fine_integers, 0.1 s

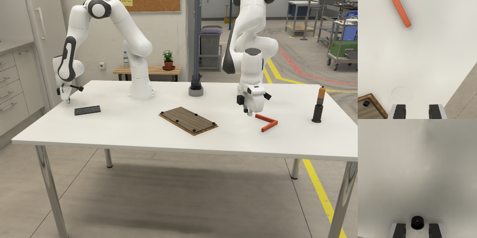R 218 -802 781, 0 1 -100, 94 34 0, 27. L 569 291 891, 1 0 -100, 92 38 1, 27. Camera 1842 160 1439, -90 -14 -42, -14 99 -3
21829,-80250,78100,-18051,-25659,-102,2725,56944,29090,89052,17443,26039,29,2722

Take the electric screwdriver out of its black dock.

21829,-80243,77678,-18073,-25690,4,2725,56950,29073,89056,17440,26040,26,2722
